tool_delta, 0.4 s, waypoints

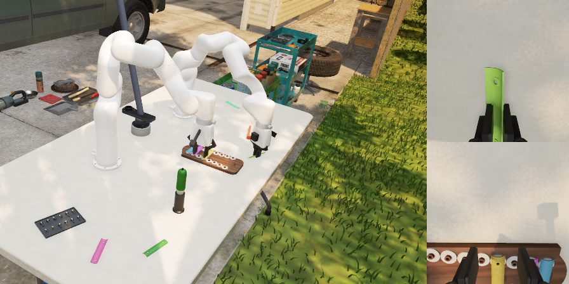R 56 923 1529, 0 100 1, -91 0 42, 45. L 347 983 1674, 0 100 0, 62 0 -78, 10. Camera 1010, 6 49 87, 99 -12 0

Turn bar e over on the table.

L500497499500500500497
